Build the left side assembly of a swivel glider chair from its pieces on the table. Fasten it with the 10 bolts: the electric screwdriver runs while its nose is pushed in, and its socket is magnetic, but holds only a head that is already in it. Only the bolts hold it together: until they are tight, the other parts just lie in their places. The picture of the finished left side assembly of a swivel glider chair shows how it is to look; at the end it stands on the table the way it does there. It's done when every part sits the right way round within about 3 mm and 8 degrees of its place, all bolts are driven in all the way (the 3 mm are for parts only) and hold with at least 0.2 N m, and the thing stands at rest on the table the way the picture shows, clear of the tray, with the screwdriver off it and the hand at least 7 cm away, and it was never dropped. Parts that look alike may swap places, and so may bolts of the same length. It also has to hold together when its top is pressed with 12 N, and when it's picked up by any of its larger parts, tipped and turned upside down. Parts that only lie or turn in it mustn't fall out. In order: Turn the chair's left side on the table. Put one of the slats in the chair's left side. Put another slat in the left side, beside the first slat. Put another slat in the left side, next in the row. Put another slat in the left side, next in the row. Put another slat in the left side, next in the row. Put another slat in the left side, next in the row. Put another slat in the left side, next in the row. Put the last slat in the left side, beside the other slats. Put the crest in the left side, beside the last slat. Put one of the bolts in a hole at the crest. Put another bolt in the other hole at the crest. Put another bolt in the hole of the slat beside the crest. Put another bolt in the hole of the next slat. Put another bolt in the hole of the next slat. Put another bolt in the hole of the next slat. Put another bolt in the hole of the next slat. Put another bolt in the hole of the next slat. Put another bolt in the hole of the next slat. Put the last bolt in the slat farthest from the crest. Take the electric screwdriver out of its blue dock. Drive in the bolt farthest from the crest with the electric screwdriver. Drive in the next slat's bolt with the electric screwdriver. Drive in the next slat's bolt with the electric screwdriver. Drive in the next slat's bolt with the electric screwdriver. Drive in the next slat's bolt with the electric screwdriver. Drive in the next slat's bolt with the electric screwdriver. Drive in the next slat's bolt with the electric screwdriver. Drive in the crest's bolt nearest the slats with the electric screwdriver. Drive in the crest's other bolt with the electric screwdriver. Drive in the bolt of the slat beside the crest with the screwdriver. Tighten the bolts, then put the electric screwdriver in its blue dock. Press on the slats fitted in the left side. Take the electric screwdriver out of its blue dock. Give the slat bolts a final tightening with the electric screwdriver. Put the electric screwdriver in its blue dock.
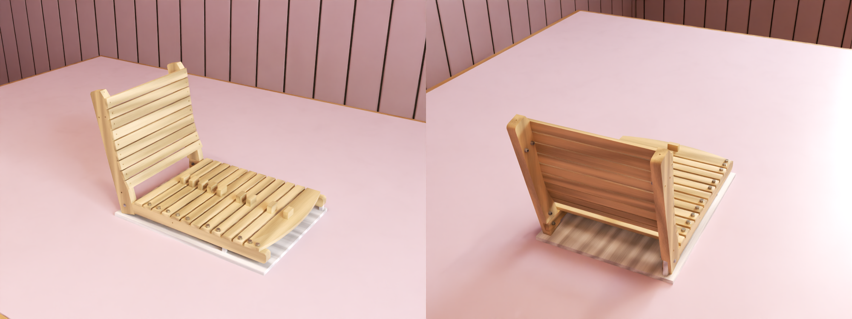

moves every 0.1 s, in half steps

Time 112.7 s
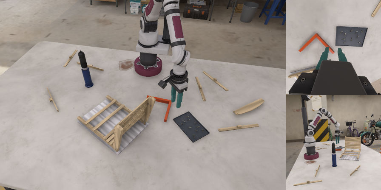C545 R543673399503600501549499413030

R606508474494450502500
R608508475493450503500
R608508475493452503500
R605508472493452503500
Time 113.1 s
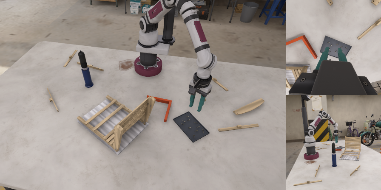C545 R564675394500600498576498435030

R605508472493450503500
R606508474491450504500
R606508474490450502500
R606508474488450502500
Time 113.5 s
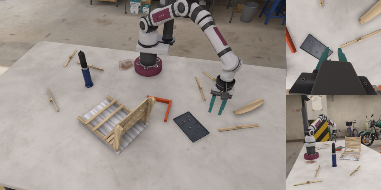C545 R585676389498600492594499465030

R608510474485448501500
R608514475485448501500
R598524477485450501500
R586530480486454503500
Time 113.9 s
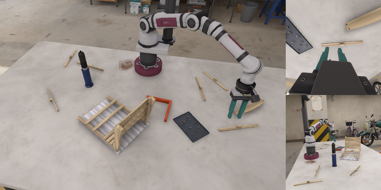C545 R605680384499599483600500499030

R563528484490466502500
R541522491494478500500
R521514494
R509506496497496499500
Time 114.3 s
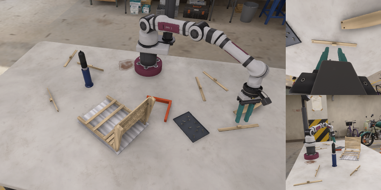C545 R612684382501598480599502513030

hold
hold
hold
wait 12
R500502500
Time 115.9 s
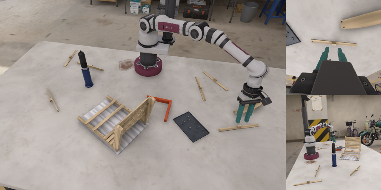C545 R612684382501598479599502513030

R500508500
R502518499
R502530499
R502536499
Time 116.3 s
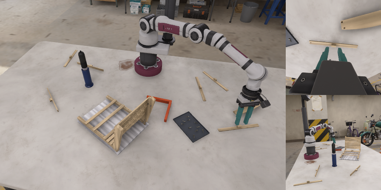C545 R613688382501598479599502513030

R502534499
R502528499
R500520500
R500514500
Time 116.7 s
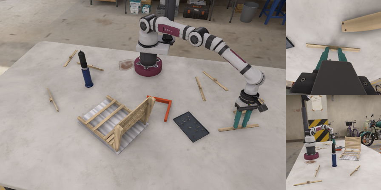C545 R613694382501598479599502513030

hold
hold
R500498500500500500484
hold
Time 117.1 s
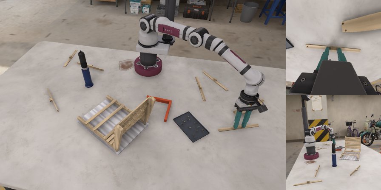C545 R613694382501598479599502513021

R500500500
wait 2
R500496500500500500496
R500490500
R500482500
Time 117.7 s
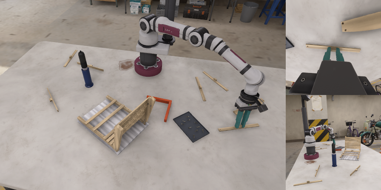C545 R613693382501598479599502513017

R500474500
R498476501
R498480501
R498488501
